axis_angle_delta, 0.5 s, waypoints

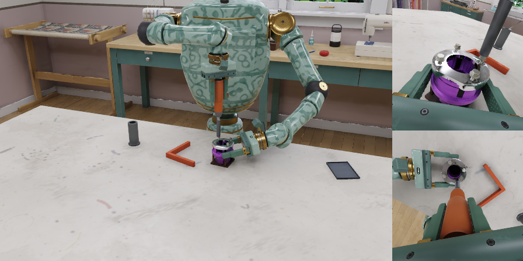R 504 26 245, -1 1 -100, 53 -85 -1, 34. L 527 49 50, 25 -94 -21, -97 -26 0, 80. Base. Camera 1846 183 705, -90 -16 -40, -17 99 -1

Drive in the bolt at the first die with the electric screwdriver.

right position: 0.0 0.1 -0.4; gripper: 0.1
left position: 0.0 0.1 0.0; rotation: 0.22 -0.61 0.76 0.1; gripper: 6.8
base: 0.0 0.0 0.0
